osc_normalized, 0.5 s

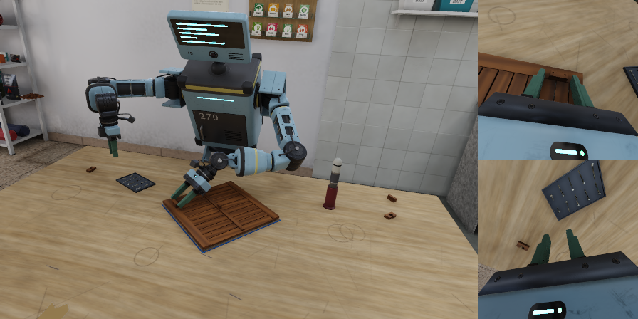R 480 -338 132, -1 1 -100, 66 75 0, 32. L 605 -6 37, 61 -55 -57, -67 -74 0, 50. Base. Camera 1498 411 646, -89 -19 -41, -23 97 4

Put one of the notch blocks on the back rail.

[0.000, 0.000, 0.000, 0.000, 0.000, 0.000, 0.42, 0.006, -0.009, 0.225, 0.000, 0.000, 0.000, 0.09, 0.000, 0.000, 0.000]
